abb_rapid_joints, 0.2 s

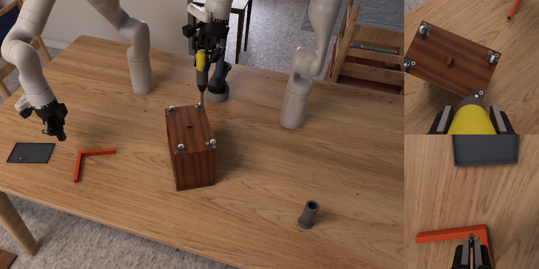R joints -18 33 -5 99 -7 48 -56, 517 -409 122, 3 13 -99, -97 -25 -6, 2. L joints 4 -2 -50 99 5 65 162, 303 28 372, 25 -19 -95, -59 -81 0, 37. Camera 1150 309 967, -67 -22 -71, -32 95 1
T_ROB_R: MoveAbsJ [-18.1,33.3,-4.6,98.8,-6.8,48.3,-56.4], vmax, fine, tool0;
T_ROB_R: g_MoveTo 2.1;
T_ROB_L: MoveAbsJ [3.7,-1.7,-49.6,98.6,4.6,65.2,161.5], vmax, fine, tool0;
T_ROB_L: g_MoveTo 36.9;

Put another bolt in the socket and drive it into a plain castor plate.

T_ROB_R: MoveAbsJ [-20.1,30.5,-10.7,101.5,-6.8,48.7,-44.5], vmax, fine, tool0;
T_ROB_R: g_MoveTo 0.0;
T_ROB_L: MoveAbsJ [3.8,-1.2,-49.7,98.7,4.7,65.2,161.3], vmax, fine, tool0;
T_ROB_L: g_MoveTo 25.4;
